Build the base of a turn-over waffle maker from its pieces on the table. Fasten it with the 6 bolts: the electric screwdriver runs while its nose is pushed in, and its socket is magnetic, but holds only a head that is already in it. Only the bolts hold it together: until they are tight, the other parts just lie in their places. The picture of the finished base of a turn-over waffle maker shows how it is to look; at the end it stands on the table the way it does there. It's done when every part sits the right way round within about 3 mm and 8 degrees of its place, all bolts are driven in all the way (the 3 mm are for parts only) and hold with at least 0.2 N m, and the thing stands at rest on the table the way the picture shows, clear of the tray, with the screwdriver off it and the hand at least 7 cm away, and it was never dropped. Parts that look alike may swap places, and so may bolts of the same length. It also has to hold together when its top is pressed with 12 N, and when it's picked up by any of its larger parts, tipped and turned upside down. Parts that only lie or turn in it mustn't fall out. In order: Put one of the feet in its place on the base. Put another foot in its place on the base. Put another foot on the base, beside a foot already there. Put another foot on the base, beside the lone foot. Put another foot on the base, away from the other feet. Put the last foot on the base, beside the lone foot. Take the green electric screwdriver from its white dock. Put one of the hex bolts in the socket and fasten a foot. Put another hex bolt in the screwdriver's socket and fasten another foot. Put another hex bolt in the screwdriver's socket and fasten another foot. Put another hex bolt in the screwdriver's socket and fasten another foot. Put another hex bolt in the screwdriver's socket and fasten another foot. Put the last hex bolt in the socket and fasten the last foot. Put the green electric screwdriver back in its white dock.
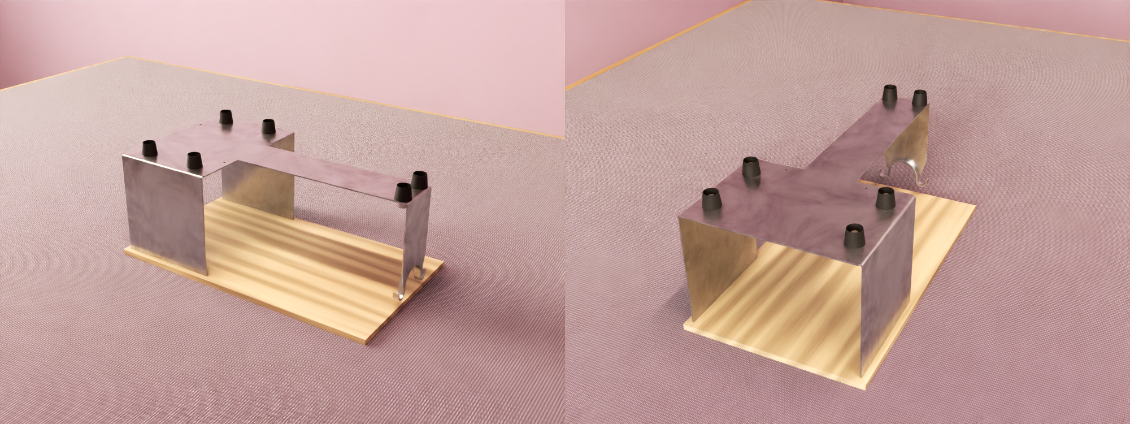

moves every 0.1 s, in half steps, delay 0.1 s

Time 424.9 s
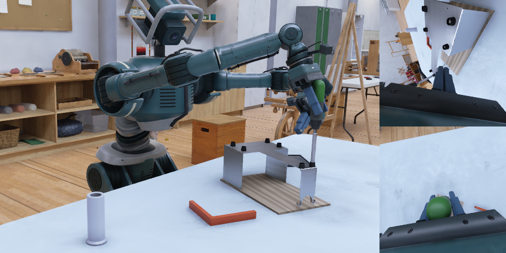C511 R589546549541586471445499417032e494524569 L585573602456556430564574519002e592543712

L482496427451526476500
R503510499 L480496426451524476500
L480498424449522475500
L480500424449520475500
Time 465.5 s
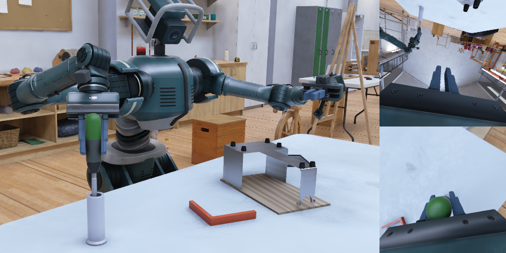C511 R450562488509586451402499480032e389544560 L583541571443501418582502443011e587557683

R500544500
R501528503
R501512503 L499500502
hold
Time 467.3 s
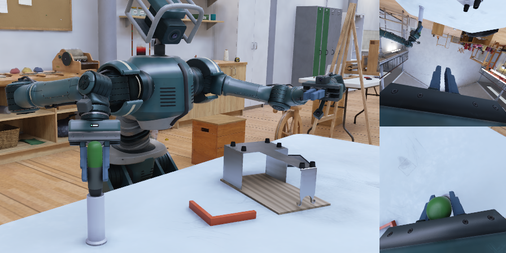C511 R451576488509586451402499480037e387545563 L583541571443501418582502443011e587557683

hold
hold
hold
R499498502
R500492506
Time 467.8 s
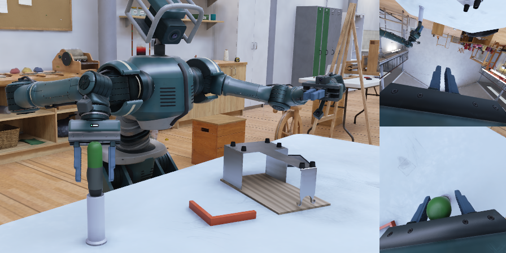C511 R451576488509586451402499480058e387545563 L583541571443501418582502443011e587557683

R501482511
R499466516
R496454524e497508501
R496440532
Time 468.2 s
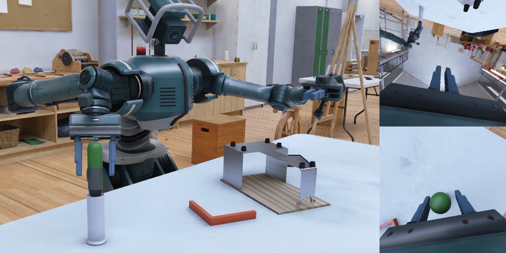C511 R451572491509586450402499480058e386545563 L583541571443501418582502443011e587557683

R495432536
R495434534
R498448527
R498464518
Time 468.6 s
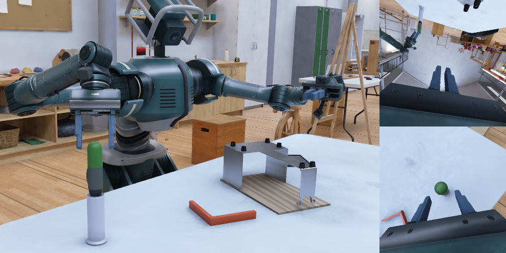C511 R449558498509586450402499480058e386545563 L583541571443501418582502443011e587558683

R499478510
R499490504
R499496502
hold
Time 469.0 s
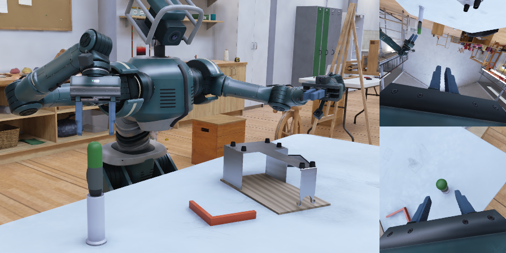C511 R449553501509586450402499480058e387545562 L583541571443501418582502443011e587558683

R500500500
hold
hold
hold
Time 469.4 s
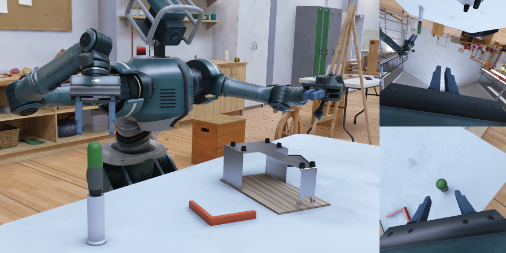C511 R449553501509586450402499480058e387545562 L583541571443501418582502443011e587558683

hold
hold
hold
hold
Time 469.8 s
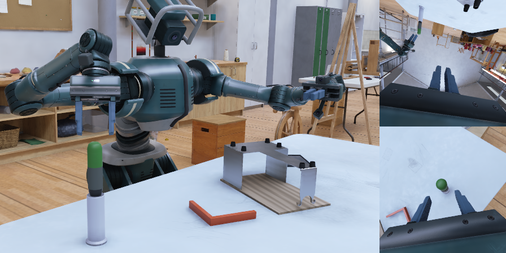C511 R449553501509586451402499480058e387545562 L583541571443501418582502443011e587558683

done
